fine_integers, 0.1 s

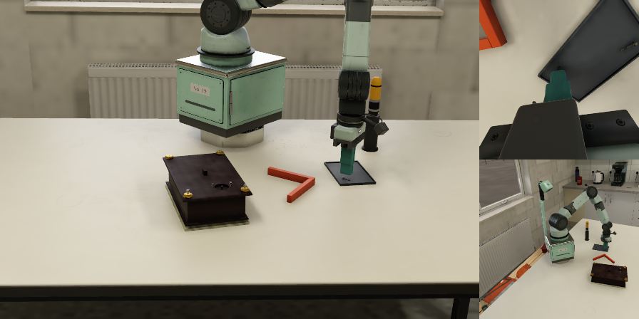R 434 -34 35, 0 0 -100, -21 98 0, 0. Camera 1315 -1418 710, -62 69 -38, 74 68 2
43398,-3381,3495,-3376,31228,2,0

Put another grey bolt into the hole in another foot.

43377,-3414,2561,-3378,31213,5,0
